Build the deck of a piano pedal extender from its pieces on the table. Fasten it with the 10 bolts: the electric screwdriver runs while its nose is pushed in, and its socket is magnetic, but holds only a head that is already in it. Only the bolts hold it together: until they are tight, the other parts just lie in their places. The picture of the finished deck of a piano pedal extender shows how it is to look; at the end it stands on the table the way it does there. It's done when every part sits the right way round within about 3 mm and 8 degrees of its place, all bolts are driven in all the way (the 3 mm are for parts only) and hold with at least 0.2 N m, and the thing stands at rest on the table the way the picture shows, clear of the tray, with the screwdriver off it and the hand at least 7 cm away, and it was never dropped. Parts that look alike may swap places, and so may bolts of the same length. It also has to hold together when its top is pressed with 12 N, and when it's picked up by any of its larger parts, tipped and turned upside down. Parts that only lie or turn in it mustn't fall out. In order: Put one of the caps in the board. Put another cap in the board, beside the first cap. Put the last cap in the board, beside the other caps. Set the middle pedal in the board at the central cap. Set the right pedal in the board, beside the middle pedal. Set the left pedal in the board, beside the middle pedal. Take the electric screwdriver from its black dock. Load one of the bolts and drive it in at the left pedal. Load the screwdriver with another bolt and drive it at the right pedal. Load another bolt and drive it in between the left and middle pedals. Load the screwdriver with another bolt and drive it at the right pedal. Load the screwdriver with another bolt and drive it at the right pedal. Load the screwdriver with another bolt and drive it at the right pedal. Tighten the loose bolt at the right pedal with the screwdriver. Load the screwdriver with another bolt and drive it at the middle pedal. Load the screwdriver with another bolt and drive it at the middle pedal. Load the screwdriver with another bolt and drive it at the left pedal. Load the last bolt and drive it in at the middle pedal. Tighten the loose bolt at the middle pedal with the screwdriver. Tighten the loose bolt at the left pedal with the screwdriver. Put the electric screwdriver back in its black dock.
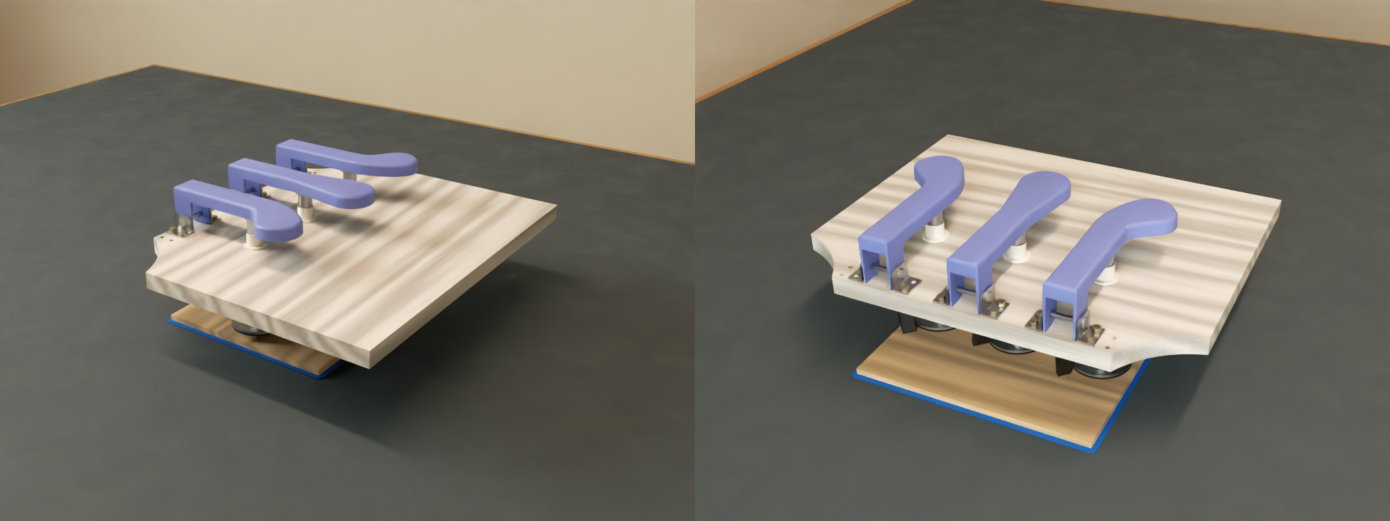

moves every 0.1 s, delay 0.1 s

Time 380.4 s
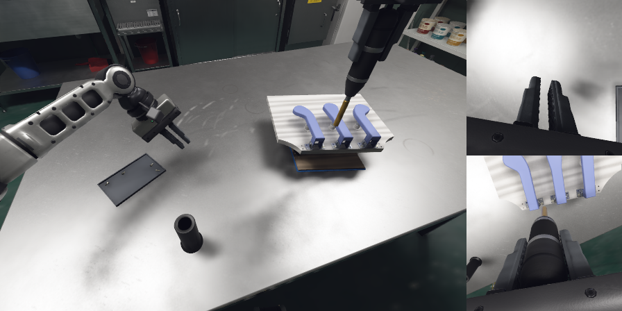C548 R562540343500600499600500505037e604508289 L466603352548588503421545457011e408558285 E496548

R541502505 L469511492508527521500
R528509504 L469510490506527521500
R515520501 L470509489505526520500e492489499
R505527500 L473508489503522517500
R500524500 L480506491501517513500
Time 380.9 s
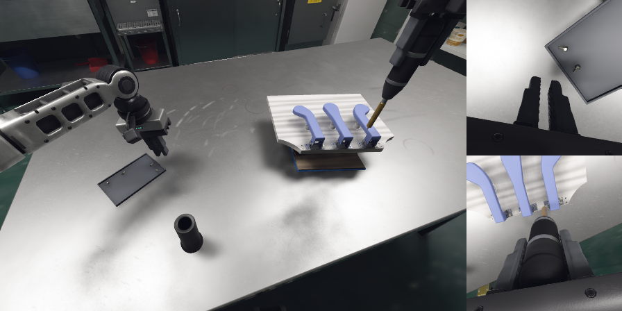C548 R581545345500600499600500504037e611512283 L449609348513599502401513507011e404553285 E496548

R499516500 L488504494500510508500
R499507500 L495501498500505503500
L499500499500501501500
hold
hold
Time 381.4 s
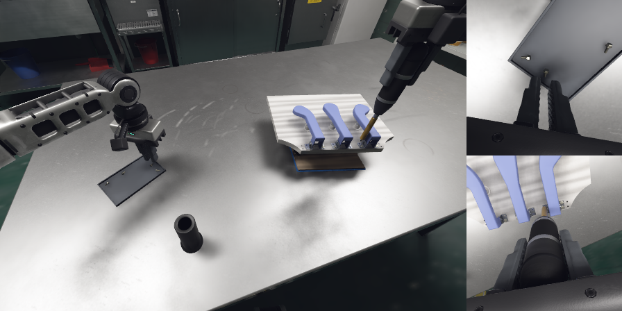C548 R581553345500600499600500504037e612515283 L443611345500600502403500524011e403552284 E496548

hold
L500500500
hold
hold
hold
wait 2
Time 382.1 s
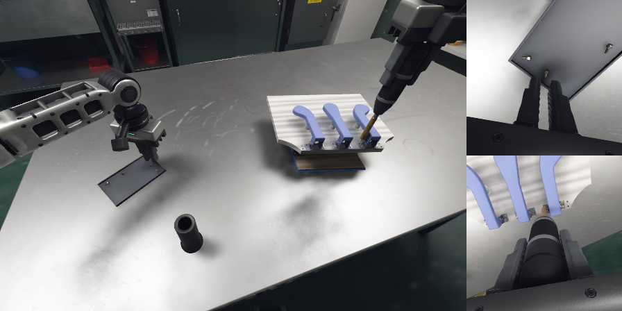C548 R581553345500600499600500505037e612515283 L444611345500600501403500524011e403552285 E496548

hold
hold
hold
hold
hold
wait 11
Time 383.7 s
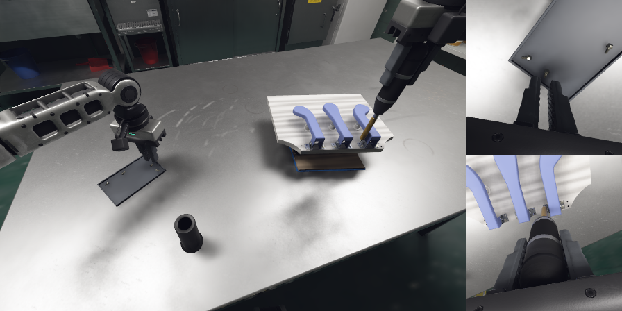C548 R581553345500600499600500505037e612515283 L444611345500600501403500524011e403552285 E496548

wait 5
R500500499 L499501495
R500502499 L498502490
R500503500 L498505489
R501503500 L498507492500499500500
R501502500 L498508495
